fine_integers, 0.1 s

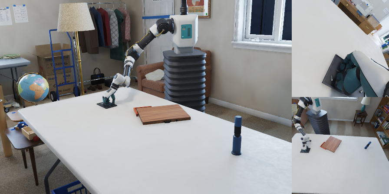R 259 -647 -1, 1 -3 -100, 51 -86 3, 3, tips 18 34 106, 18 59 108, 6 44 74, -10 40 66, -21 39 59. Base. Camera 2347 -584 692, -95 10 -29, 12 99 -4
25908,-64730,-150,29990,8158,92,299,1780,3353,10598,1836,5948,10768,630,4357,7409,-965,4045,6601,-2103,3899,5913,0,0,0

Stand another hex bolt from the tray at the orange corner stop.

26301,-64813,-222,29367,10091,267,354,1783,3342,10606,1818,5990,10816,617,4376,7357,-965,4044,6609,-2088,3901,5923,-16,-13,0
